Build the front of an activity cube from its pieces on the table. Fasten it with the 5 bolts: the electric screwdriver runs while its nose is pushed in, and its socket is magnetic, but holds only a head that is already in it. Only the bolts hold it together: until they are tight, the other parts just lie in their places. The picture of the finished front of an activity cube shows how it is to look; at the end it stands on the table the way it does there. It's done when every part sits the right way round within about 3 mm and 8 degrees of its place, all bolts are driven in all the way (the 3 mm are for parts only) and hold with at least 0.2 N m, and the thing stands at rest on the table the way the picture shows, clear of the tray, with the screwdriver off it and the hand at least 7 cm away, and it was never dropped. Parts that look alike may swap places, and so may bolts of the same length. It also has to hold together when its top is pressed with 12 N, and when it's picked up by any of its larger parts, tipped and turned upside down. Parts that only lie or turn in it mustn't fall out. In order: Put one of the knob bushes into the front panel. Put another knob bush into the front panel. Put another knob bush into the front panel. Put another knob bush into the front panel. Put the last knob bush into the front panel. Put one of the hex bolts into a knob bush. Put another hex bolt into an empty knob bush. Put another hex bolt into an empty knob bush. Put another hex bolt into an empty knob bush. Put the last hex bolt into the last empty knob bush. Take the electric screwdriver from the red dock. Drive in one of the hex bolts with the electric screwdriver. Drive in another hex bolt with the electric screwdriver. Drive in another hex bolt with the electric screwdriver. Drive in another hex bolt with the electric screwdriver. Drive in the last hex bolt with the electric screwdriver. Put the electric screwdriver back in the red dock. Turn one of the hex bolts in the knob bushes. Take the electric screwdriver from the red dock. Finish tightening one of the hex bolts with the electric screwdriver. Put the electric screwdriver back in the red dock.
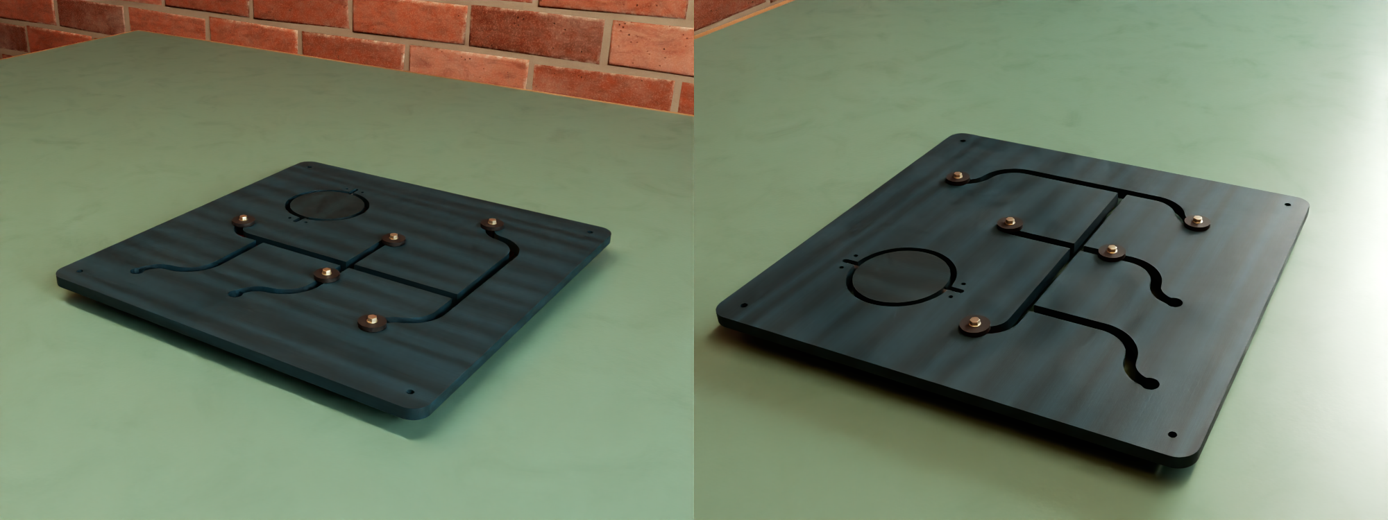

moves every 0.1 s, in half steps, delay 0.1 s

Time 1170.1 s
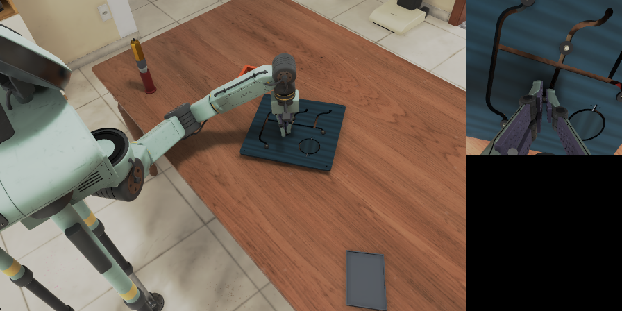C549 R515742481501600500600499496004e433719477

hold
hold
Re492506500
hold
hold
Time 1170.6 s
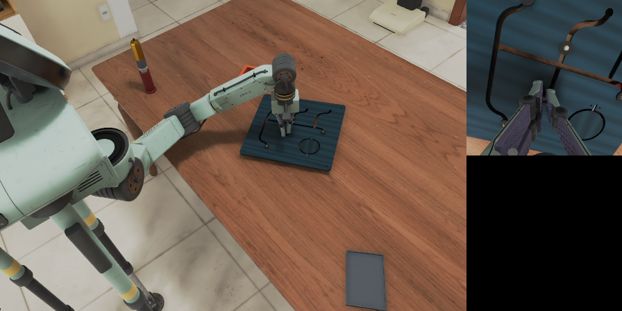C549 R515742481501600500600499496004e433719477

hold
hold
hold
hold
hold
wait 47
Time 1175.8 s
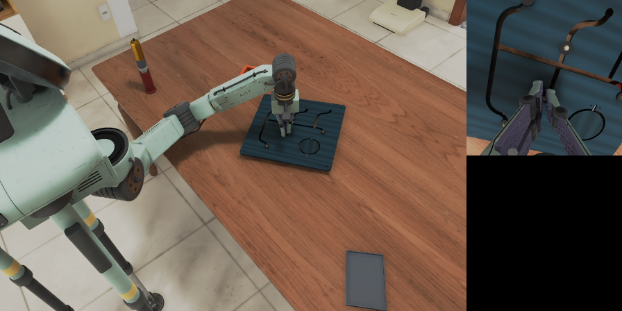C549 R515742481501600500600499496004e433718478

hold
hold
hold
hold
hold
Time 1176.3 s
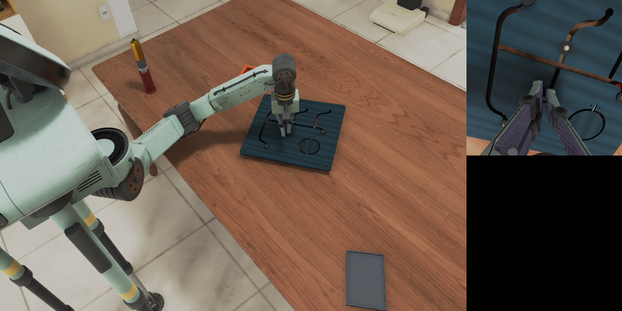C549 R515742481501600500600499496004e433718478

hold
hold
hold
hold
hold
